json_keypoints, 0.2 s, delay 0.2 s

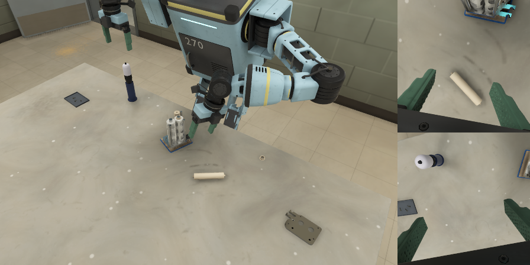R 358 -243 361, 0 0 -100, 0 100 0, 110. L 432 216 179, 17 -23 -96, -91 33 -24, 78. Base. Camera 1040 637 853, -60 -43 -67, -58 81 0
{"right": {"points": [357.7, -243.4, 480.6, 357.5, -308.3, 360.5, 357.6, -178.3, 360.7]}, "left": {"points": [411.3, 242.7, 294.3, 387.8, 231.6, 167.5, 476.8, 199.5, 191.3]}, "base": [0.0, 0.0, 0.000]}

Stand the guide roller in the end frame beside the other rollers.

{"right": {"points": [357.8, -243.4, 480.5, 357.6, -308.3, 360.5, 357.6, -178.3, 360.6]}, "left": {"points": [416.8, 272.6, 280.4, 395.2, 241.8, 157.0, 487.4, 239.5, 177.7]}, "base": [0.0, -0.1, 0.000]}
